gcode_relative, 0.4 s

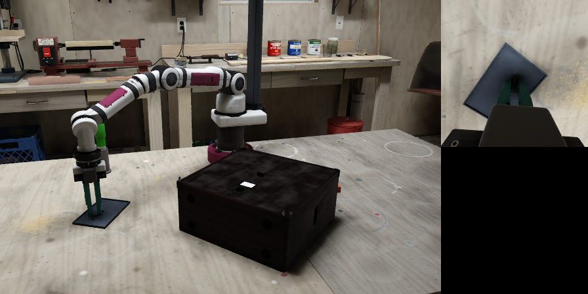R 316 -478 18, 7 0 -100, 5 -100 0, 12. Camera 1333 -389 553, -91 24 -34, 26 97 0

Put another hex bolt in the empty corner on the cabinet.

G91 G1 X0.2 Y1.1 Z-0.7
